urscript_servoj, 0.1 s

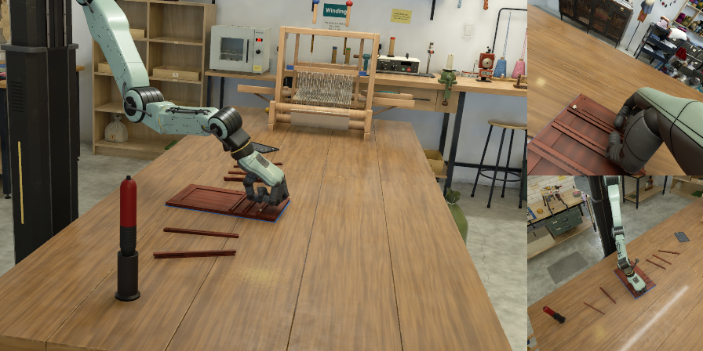R joints 25 32 66 24 -73 -26, 716 -184 17, -8 18 -98, 100 5 -7, 3, tips 23 41 129, 24 72 131, 8 53 90, -13 49 80. Torso joints 611. Base. Camera 1140 -1741 566, -26 93 -28, 96 29 7
servoj([0.4378, 0.5501, 1.1572, 0.4116, -1.2683, -0.4604])
rq_move(249)
set_thumb([0.023, 0.041, 0.129])
set_index([0.024, 0.072, 0.131])
set_middle([0.008, 0.053, 0.090])
set_ring([-0.013, 0.049, 0.080])
set_torso([0.611])
set_base([0.000, 0.000, 0.0000])

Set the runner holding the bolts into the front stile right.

servoj([0.4380, 0.5504, 1.1386, 0.4141, -1.2519, -0.4682])
set_base([0.000, 0.000, 0.0001])
